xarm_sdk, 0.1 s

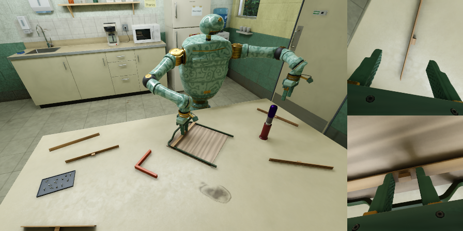R 529 -309 34, 1 0 -100, 67 -74 0, 34. L 529 389 165, 0 1 -100, 40 -92 -1, 70. Base. Camera 1305 -548 692, -81 18 -55, 24 97 -3
right.set_servo_cartesian([529.5, -308.9, 33.8, 179.9, -0.4, 42.1])
right.set_gripper_position(262)
left.set_servo_cartesian([528.9, 388.8, 164.9, -179.7, -0.4, 23.4])
left.set_gripper_position(540)
base.move(0.0, 0.0, 0.0)

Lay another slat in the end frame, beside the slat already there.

right.set_servo_cartesian([528.6, -309.3, 36.3, 179.9, -0.5, 42.1])
left.set_servo_cartesian([532.8, 388.8, 157.3, -179.7, -0.4, 23.4])
left.set_gripper_position(501)
base.move(-0.2, 0.3, 0.0)
